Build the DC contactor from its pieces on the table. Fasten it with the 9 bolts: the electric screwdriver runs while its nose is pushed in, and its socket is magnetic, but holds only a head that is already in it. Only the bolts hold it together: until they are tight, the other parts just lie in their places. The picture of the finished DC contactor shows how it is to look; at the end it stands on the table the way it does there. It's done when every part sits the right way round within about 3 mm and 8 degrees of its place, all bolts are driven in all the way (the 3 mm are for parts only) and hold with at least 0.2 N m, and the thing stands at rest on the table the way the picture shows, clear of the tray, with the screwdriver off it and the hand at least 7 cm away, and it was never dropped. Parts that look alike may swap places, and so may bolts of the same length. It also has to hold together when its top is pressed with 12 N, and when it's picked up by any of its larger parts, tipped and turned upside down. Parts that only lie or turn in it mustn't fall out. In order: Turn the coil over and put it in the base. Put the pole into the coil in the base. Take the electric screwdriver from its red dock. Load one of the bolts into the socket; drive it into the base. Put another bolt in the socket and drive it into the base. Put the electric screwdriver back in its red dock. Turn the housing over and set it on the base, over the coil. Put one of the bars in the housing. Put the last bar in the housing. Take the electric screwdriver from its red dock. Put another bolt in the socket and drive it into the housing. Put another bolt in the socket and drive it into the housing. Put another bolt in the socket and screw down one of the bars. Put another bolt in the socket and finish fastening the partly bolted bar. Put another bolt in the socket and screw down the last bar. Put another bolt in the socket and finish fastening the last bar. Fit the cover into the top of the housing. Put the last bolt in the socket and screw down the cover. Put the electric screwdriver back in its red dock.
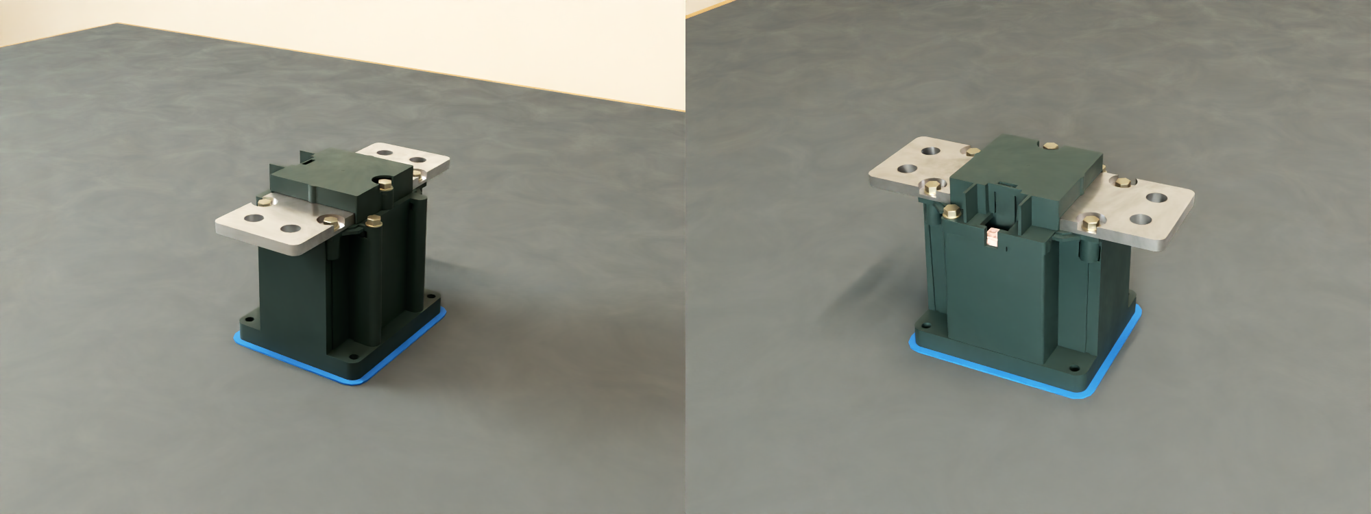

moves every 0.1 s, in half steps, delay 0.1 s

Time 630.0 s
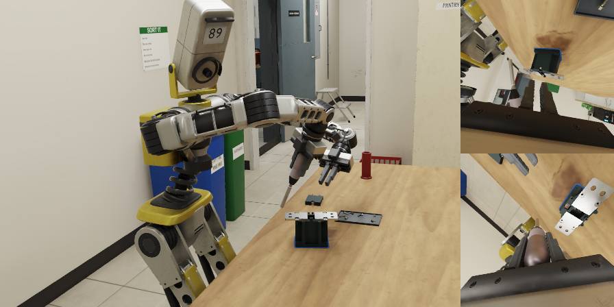C514 R547610621468590528546541421035e517547553 L573628639448557436580506440013e551581724

L557546518526524449500
L559548520528526450500
L559548520529526452500
L557546518530528453500
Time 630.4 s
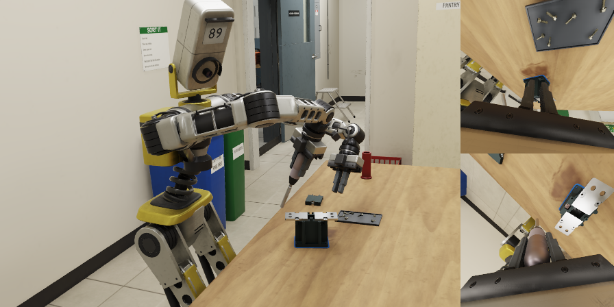C514 R547610621468590528546541421035e517547553 L585638643465584458567490426013e555580719

L557546518533530456500
L556548520533532459500
L553550519534530463500
L549550518533528468500
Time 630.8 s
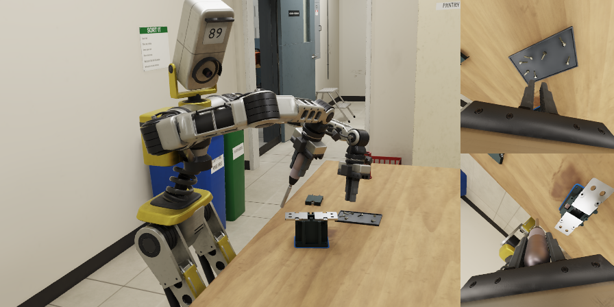C514 R547610621468590528546541421035e517547553 L598648647487598485545492411013e560580711

L535546512524520478500
L518538505512510489500e508506479
L507530502
L503520500
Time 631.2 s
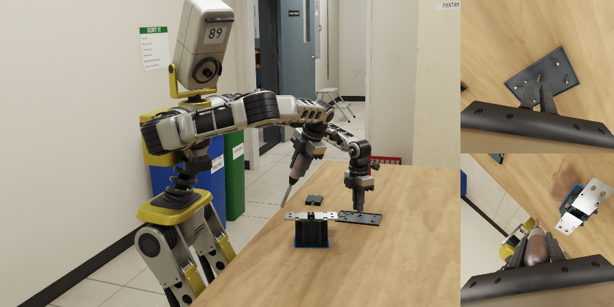C514 R547610621468590528546541421035e517547553 L604657649500600500533501406013e563582704

L500512500
L499506501
hold
hold
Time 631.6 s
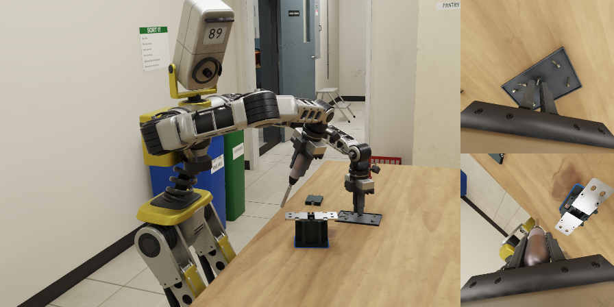C514 R547610621468590528546541421035e517547553 L604660649500600500533500406013e563583704

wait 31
L500502500
L499508499
L499512499
L500514500501498499500
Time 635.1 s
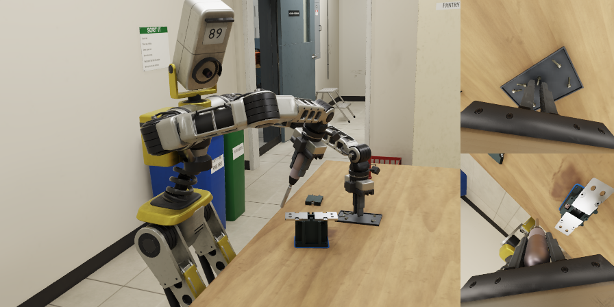C514 R547610621468590528546541421035e517547553 L604661649500600500533500406013e563583703

L501512499
hold
hold
L500500500500500500488
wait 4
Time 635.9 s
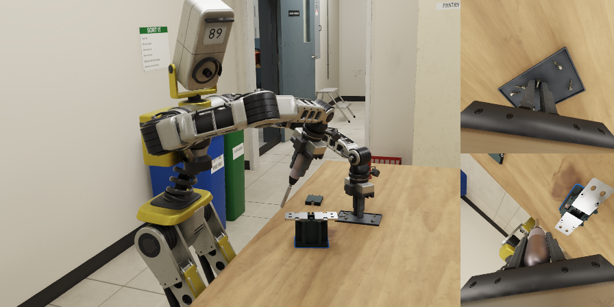C514 R547610621468590528546541421035e517547553 L604663649500600501534501406013e563584703

hold
hold
hold
hold
hold
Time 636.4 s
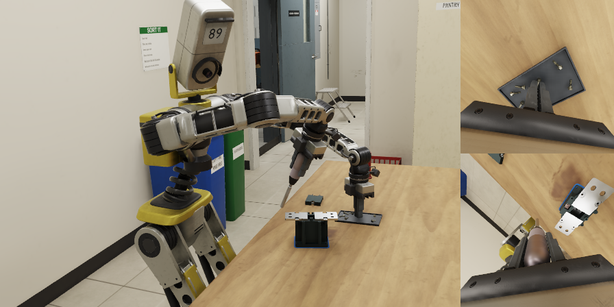C514 R547610621468590528546541421035e517547553 L604663649500600501534501406003e563584703

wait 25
L499498499
L499486499
L494470500499504501500
L482460498491516505500
L468458494487530509500
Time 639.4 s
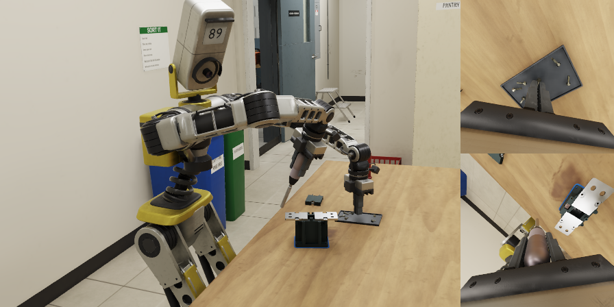C514 R547610621468590528546541421035e517547553 L603658648500600500532500405003e563583704

L459464491482542513500
L457474488477550516500
L455482489474552516500
L455486489473552511500
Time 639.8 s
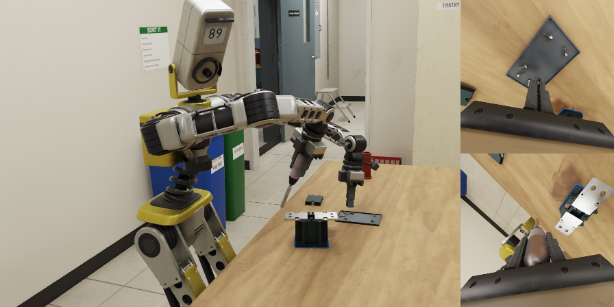C514 R547610621468590528546541421035e517547553 L595652646488598487501487401003e561581710

L454486488471552510500
L452486489468552510500
L452486489466550507500
L452488489463548504500
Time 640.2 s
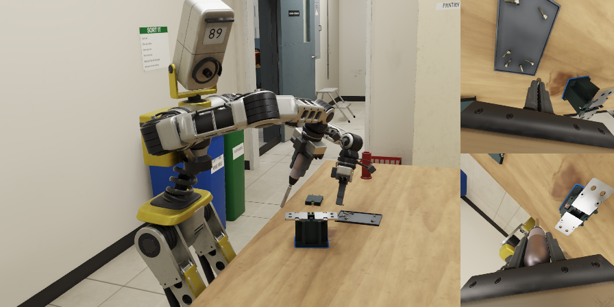C514 R547610621468590528546541421035e517547553 L585649644473593473466465413003e558582714

L454488488462548502500
L455490489460548501500
L455490489459546500500
L454490491458542498500
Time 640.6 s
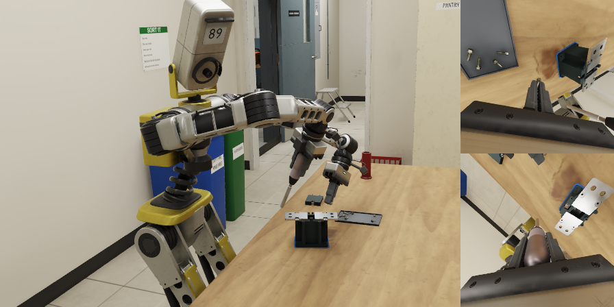C514 R547610621468590528546541421035e517547553 L575646641460582460440443443003e555583719

L452490489456540497500
L452490489454540494500
L455492489452538492500
L455492489452536492500
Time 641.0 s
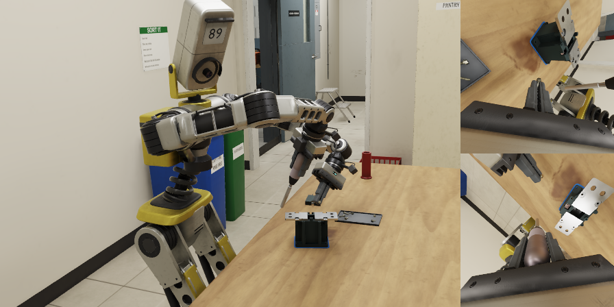C514 R547610621468590528546541421035e517547553 L565644639449569448427434484003e551586722

L454492488451534491500e488508508
R500496500 L454492491450532489500
R496488504499498496500 L455492492448528488500
R487478509493498490500 L455492492447526486500
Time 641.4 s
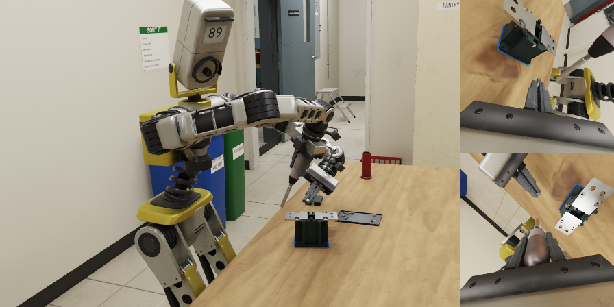C514 R547610621468591528546540421035e517547553 L555643637440552439423441526003e548588724

R475464520484496479500 L455490489445524485500
R463452528476496471500 L455492489444522486500
R457450533472494466500 L455494489444520486500
R456456532472494469500 L455494489444516483500
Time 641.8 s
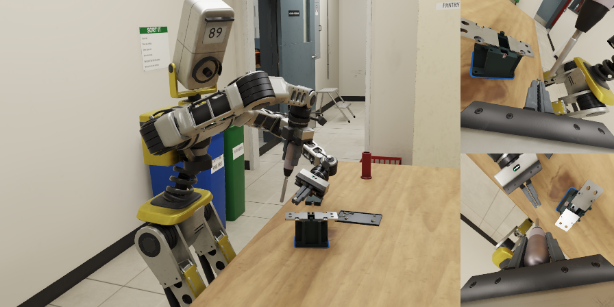C514 R541601625484598514554521418035e514536556 L546641634434533433425467558003e545592725

R462468527480496478500 L451494488447512483500
R472480523488498487500 L451496488455510487500
R487496512495498494500 L462500488473506492500
R496506504 L475502490489502497500
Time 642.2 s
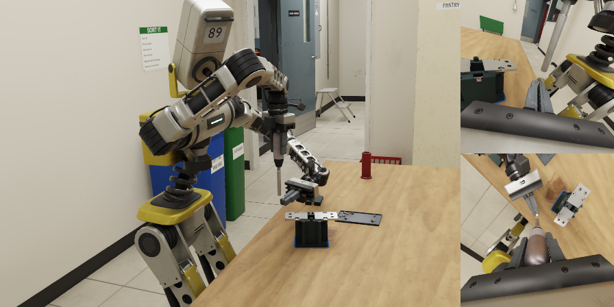C514 R534596631499600501558501418035e508522565 L536640632430516430429498570003e541598726

R500506500500500500500
hold
hold
hold
L500500500
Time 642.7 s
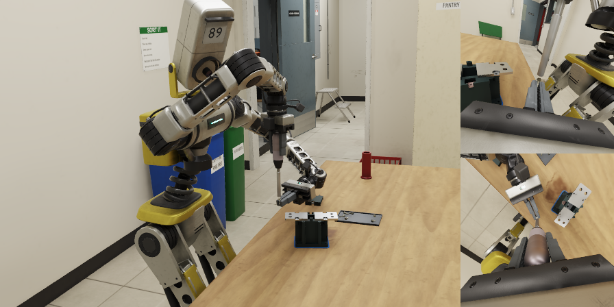C514 R534597631499600500558501418035e509522566 L534640631430515430429500571003e540599726

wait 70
R501502501
R501506501
R501508501
R500508500
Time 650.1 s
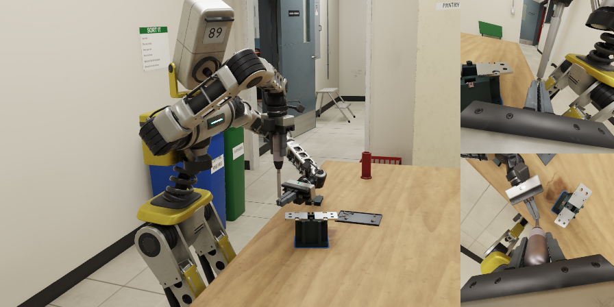C514 R534598631499600500558501418035e509523567 L534640631430515430429500570003e540599726

R500506500
R500506500
R500508500499500499500
R500510500
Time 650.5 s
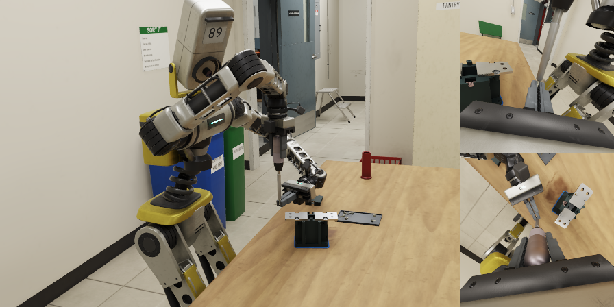C514 R534600631499600500558501418035e509523567 L534640631430515430429500570003e540599726

R500510500
R500512500
hold
R500510500
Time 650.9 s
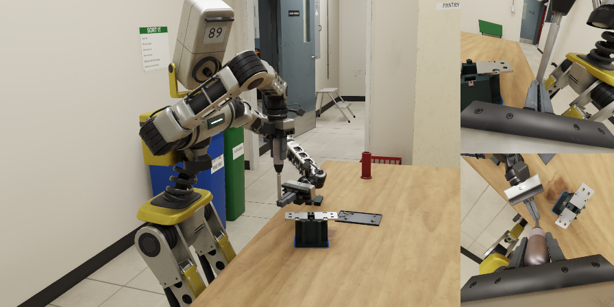C514 R534601632499600500558501418035e510524567 L534641631430516430429500570003e540599726

hold
hold
hold
hold
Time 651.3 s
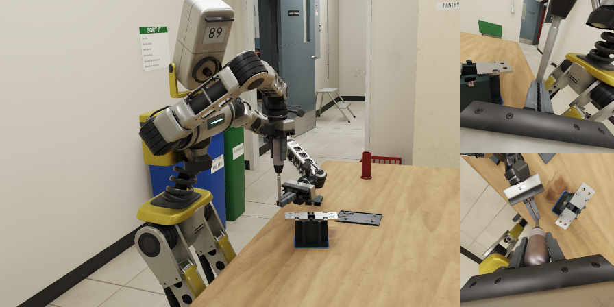C514 R534601632499600500558501418035e510524568 L534640631430515430429500571003e540599726

R501500499
R499494499
hold
R500500500
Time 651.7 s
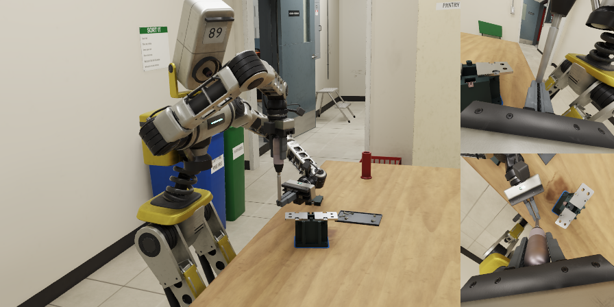C514 R534601631499600500558500418035e510524567 L533640631430515430429500571003e540599726

hold
hold
hold
hold
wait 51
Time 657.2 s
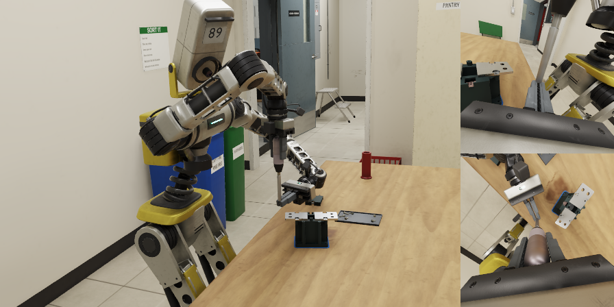C514 R534601632499600500558500418035e510524567 L534640631430515430429500570003e540599726

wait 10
L500500500500500500514
L500500500500500500509
hold
R500496500
hold
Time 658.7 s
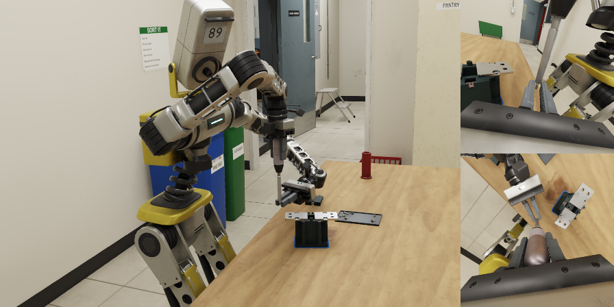C514 R534601631499600500558500418035e510524567 L534640631430515430429500570012e540599726

R500488500 L507500507
R500478500e489488499 L516498515
R503474489 L534496523502500496500
R511476474 L550496525505500493500
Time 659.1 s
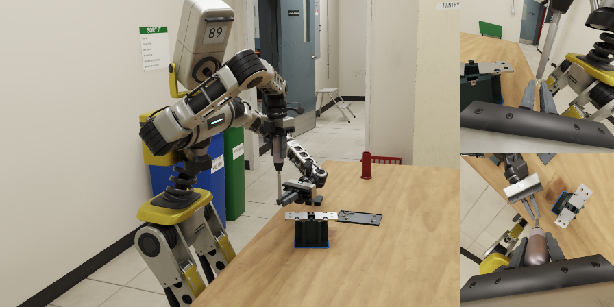C514 R534599631500600500558500418035e509523567 L535640632430515430429500570012e540599726

R521480449 L571502519515502481500
R530486426 L587510512527502467496e530472486
R537492412 L596512504533502459500
R537496407 L599516502536502456500
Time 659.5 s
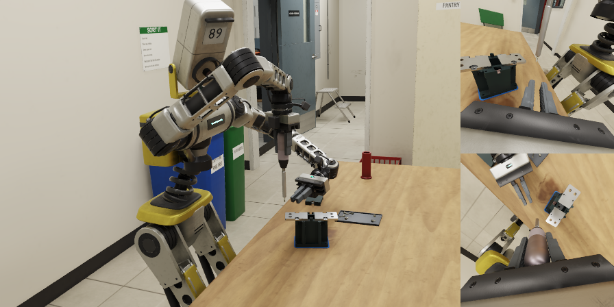C514 R538595621500600500558500418035e506522559 L550640637433532433430502571006e544595725

R535500411 L600518500537504455500
R533502418 L600516500537504455500
R527508435 L602516499537504455500
R519514453 L602518499537506455500
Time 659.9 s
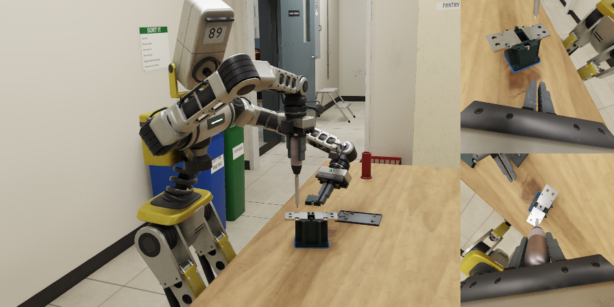C514 R546595602499600500558500418035e503525546 L571644637448568448433505574006e552591718

R510518475 L603520498537506455500
R503518492 L603520498540506455500
R500516500 L602522499540506455500
R500512503 L601524498539506456500
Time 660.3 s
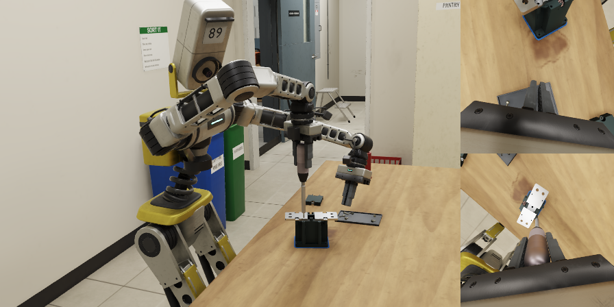C514 R549599596500600500558500418035e503528542 L593648637472592473438504578006e561588705

R500508503 L588528498533506465500
L572530499525506474500
L548534499513504485500
L523532498505502493500
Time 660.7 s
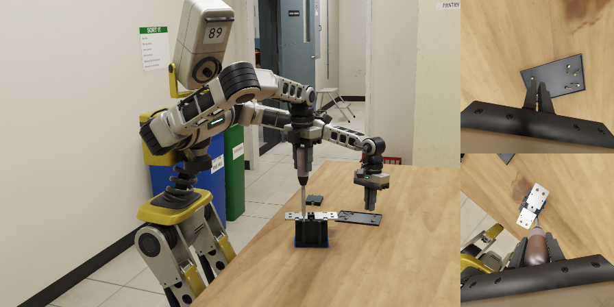C514 R549601596499600500558500418035e504529542 L612653637497600497442500581006e566587691

L504528499
L499522499
L499514499
hold
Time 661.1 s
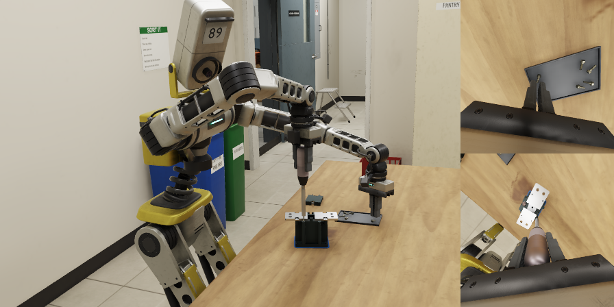C514 R549601596499600500558500418035e504529542 L616659636500600500442500582006e566589687

hold
hold
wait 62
L500504500
R497500500 L500510500
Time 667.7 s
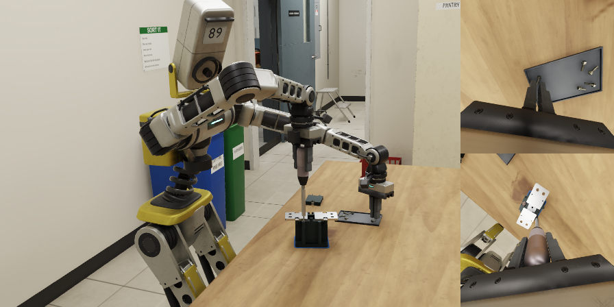C514 R549601596499600500558500418035e504529542 L615659636500600499442500582006e566589687

R497502500 L497510500
R499502501 L496508498
L494504497
R500500500 L493502495
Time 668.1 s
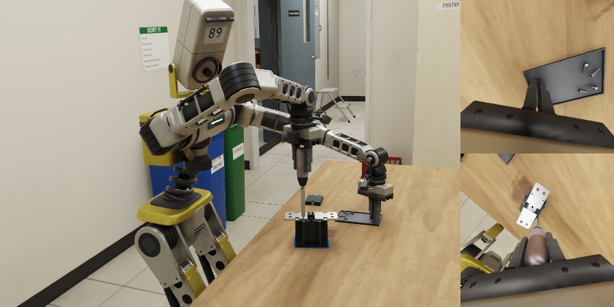C514 R548602596500600500558500418035e504529542 L615661636499600499442500582006e566590686

R500502500 L493498495
R500502500 L492498494
L492500494
L493500495
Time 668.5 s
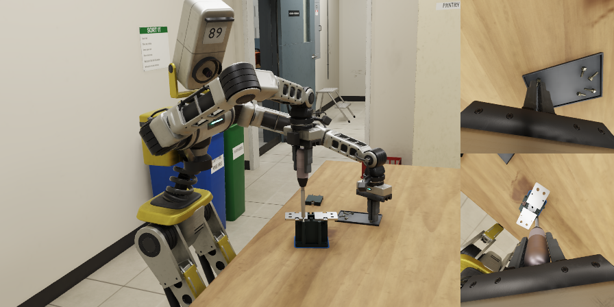C514 R548602596499600500558500418035e504529542 L613661635500600499442500582006e565590687

L494500497
hold
hold
hold
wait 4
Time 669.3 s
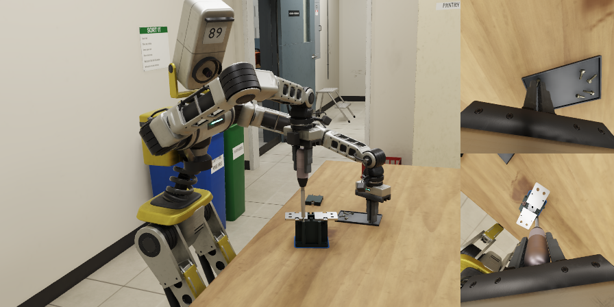C514 R548602596499600500558500418035e504529542 L612661634500600499442500582006e565590687

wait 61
R499500499
R499502499 L501502501
R500506500 L504504502
R500510500 L503506500501502499500
R500512500 L500506500
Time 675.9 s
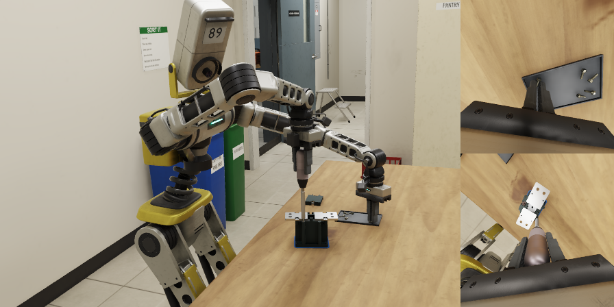C514 R548603596500600500558500418035e504529542 L613662635500600499442500582006e565590687

R500512500 L499504501500500500500
R500512500 L499502501
R500512500
L500502500
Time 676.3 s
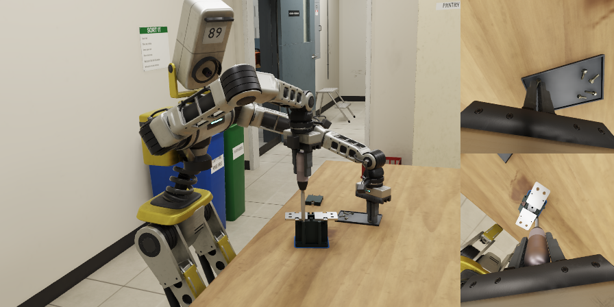C514 R548605596500600500558500418035e505530542 L613663635500600500443500582006e565591686

L500502500500500500494
hold
R500508500 L500500500
hold
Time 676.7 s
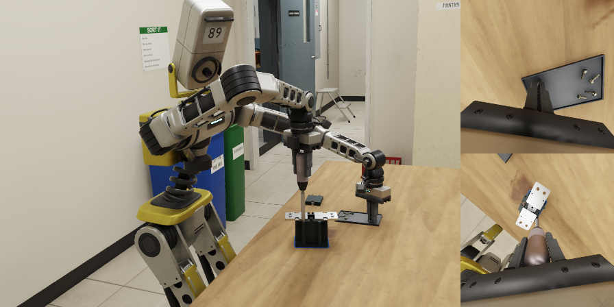C514 R548605596500600500558500418035e505530542 L613663635500600500443500582003e565591687

hold
R500508500
hold
hold
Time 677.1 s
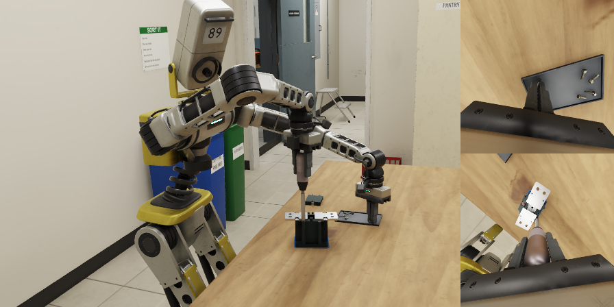C514 R548605596500600500558500418035e505530542 L613663635500600500443500582003e565591687

R500508500
hold
R500508500
hold
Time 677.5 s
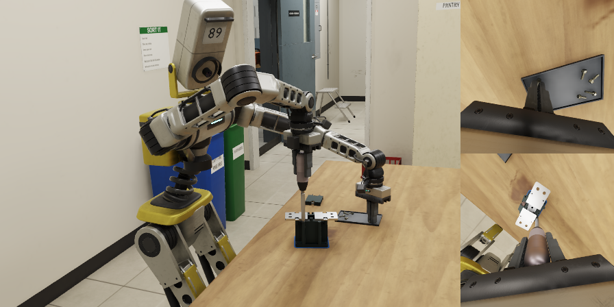C514 R548605596500600499558500418035e505530542 L613663635500600500443500582003e565591687

R500510500
hold
hold
hold
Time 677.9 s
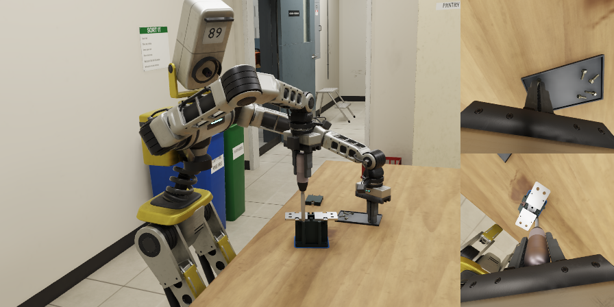C514 R548606596500600499558500418035e505531542 L613663635500600500443500582003e565591687

hold
R499510499
hold
hold
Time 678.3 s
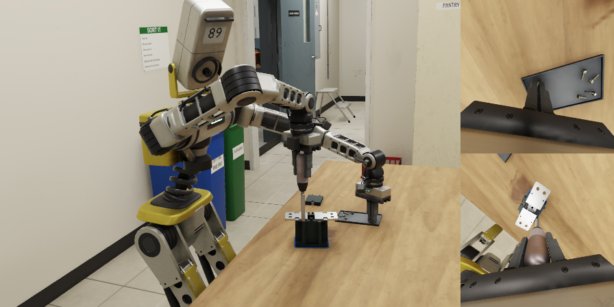C514 R548606596500600500558500418035e505531542 L613663635500600500443500582003e565591687

hold
R500510500
hold
hold
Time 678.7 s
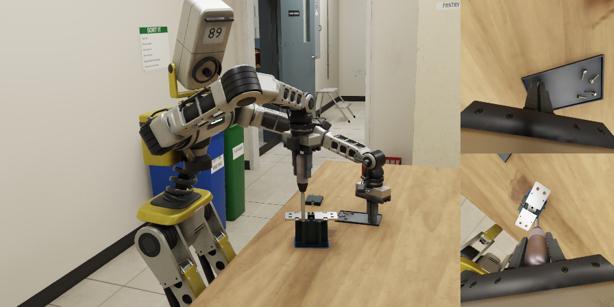C514 R548606596500600500558500418035e505531542 L613663635500600500443500582003e565591687

hold
hold
hold
R500510500
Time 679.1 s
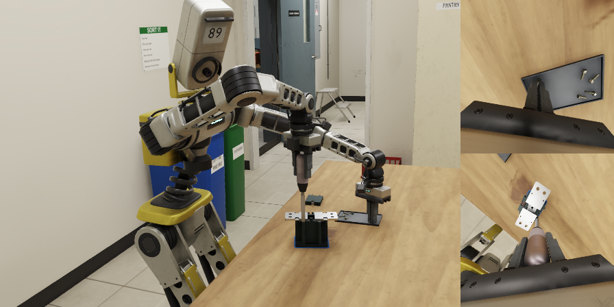C514 R548606596500600500558500418035e505531542 L613663635500600500443500582003e565591687

hold
hold
hold
hold
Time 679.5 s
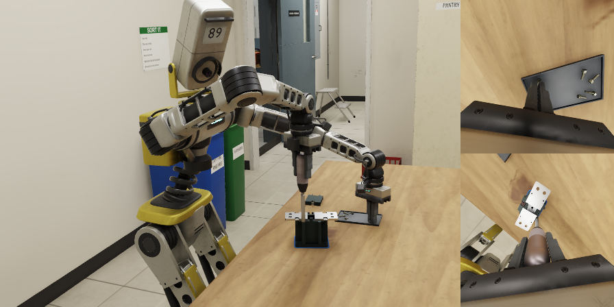C514 R548607596500600500558500418035e505531542 L613663635500600500443500582003e565591687

hold
hold
R500508500
hold
